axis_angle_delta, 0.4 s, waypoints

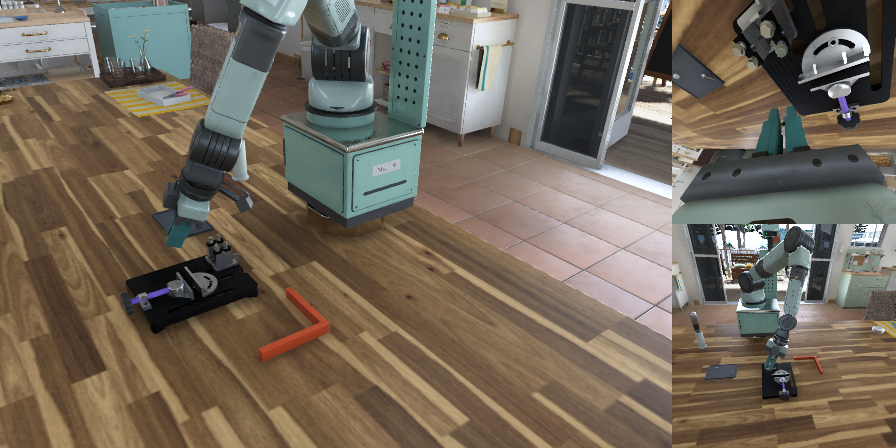R 431 38 104, 27 -40 -88, 38 88 -28, 11. Camera 705 935 613, -51 -71 -47, -81 58 1

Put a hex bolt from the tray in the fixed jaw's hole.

position: -3.7 7.0 -2.3; rotation: 0.88 -0.19 -0.43 16.8; gripper: 0.0
